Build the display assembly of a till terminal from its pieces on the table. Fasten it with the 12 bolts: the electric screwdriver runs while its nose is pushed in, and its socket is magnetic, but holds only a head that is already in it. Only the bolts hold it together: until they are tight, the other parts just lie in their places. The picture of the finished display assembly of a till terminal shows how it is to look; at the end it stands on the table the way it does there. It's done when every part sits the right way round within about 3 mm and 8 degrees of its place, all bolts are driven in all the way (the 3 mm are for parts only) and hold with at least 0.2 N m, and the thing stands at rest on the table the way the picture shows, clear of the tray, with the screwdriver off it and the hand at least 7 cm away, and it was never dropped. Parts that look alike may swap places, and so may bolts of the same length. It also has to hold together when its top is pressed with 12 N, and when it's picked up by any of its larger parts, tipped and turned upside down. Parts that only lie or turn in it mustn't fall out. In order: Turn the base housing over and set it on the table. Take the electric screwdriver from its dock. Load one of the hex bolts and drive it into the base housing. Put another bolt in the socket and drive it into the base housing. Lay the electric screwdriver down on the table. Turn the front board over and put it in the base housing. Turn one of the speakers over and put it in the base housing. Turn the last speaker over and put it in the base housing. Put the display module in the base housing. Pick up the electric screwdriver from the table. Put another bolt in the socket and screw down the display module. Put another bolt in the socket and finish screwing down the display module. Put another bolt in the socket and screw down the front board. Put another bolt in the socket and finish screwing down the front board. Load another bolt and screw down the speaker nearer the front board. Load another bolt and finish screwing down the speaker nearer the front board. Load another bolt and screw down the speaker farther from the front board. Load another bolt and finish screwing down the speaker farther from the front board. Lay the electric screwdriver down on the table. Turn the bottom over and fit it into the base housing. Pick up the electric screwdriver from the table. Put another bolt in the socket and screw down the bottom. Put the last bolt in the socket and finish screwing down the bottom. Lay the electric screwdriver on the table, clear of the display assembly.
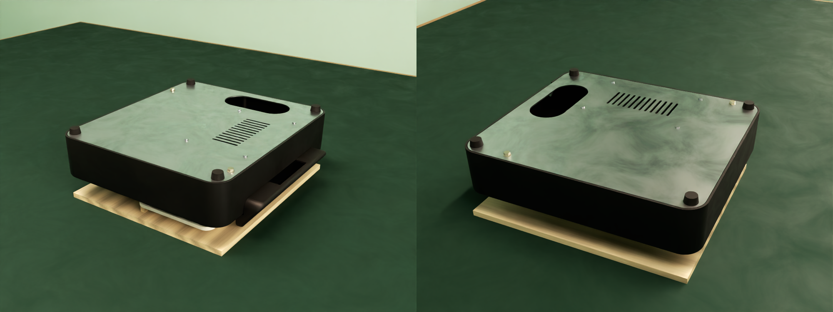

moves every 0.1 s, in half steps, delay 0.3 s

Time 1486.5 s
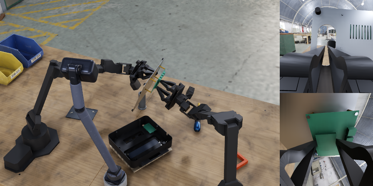C540 R520751572433465565532407483039 L516755595589485458456494410006

hold
hold
hold
hold
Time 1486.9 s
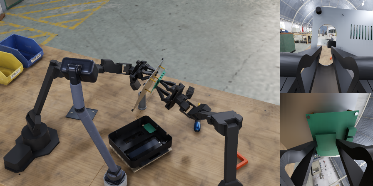C540 R520751571432465565532407483039 L516755595589485458456493410020

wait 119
R503452492 L500476500501500494500
R503454492510500505500 L498472500494500495500
R501456492510500505514 L498470500492502497500
R501456492510500505511
hold
R499458492510498503500
R505464486 L490460497
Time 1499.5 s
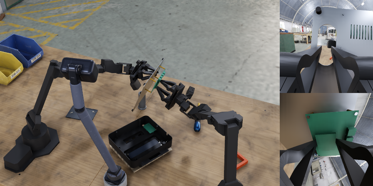C540 R520751571433465565532407483045 L516755595589485457456493410020

R519474474508500501500 L475442493497504494500
R534486461506498499500 L467444485500510498500
R551496453505492494503 L475464471505520509500
R567498459505484486497 L484480460512528519500
R574508467502472476500 L491486447517534526500
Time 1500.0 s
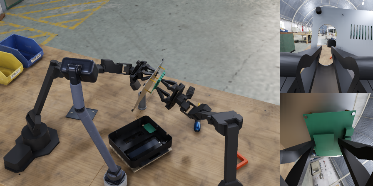C540 R520751571432465564532407483050 L516756595589486457456493411020

R566532469496456457500 L499492432519538532500
R566554467488442440500 L502506418522538536500
R575574472484438424500 L503512412526536539500
R586596481477444409500 L503514412528532539500
